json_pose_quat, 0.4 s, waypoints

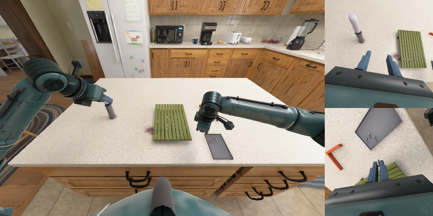R 468 -199 103, 24 -15 -96, -84 46 -29, 6. L 491 246 262, 64 -11 -76, -17 -98 0, 45. Base. Head 0 39. Camera 115 0 521, 78 0 -63, 0 -100 0
{"right": {"position": [0.468, -0.199, 0.103], "rotation": [0.068, -0.504, 0.852, -0.128], "gripper": 0.006}, "left": {"position": [0.491, 0.246, 0.262], "rotation": [0.028, 0.936, -0.083, 0.342], "gripper": 0.045}, "base": [0.000, 0.000, 0.000], "head": [0.001, 0.679]}

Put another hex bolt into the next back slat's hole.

{"right": {"position": [0.488, -0.144, 0.108], "rotation": [0.188, -0.332, 0.923, -0.049], "gripper": 0.005}, "head": [-0.001, 0.679]}
